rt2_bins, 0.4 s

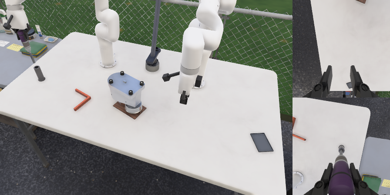R 389 -679 339, 19 3 -98, 15 -99 0, 37. L 530 329 310, 0 0 -100, -100 0 0, 40. Camera 1255 409 1010, -66 -24 -71, -34 94 0

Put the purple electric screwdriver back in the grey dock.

0 126 125 122 127 127 125 255 128 128 128 128 128 128 140
